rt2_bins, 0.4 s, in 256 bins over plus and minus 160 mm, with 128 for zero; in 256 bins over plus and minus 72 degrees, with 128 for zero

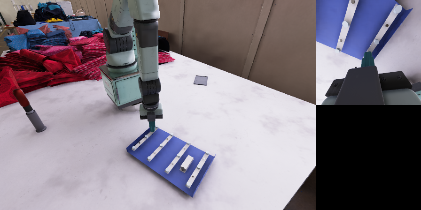R 315 -50 53, 0 0 -100, -53 -85 0, 0. Camera 772 -308 553, -69 44 -58, 56 83 -3

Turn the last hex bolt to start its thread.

0 129 128 125 128 128 128 254
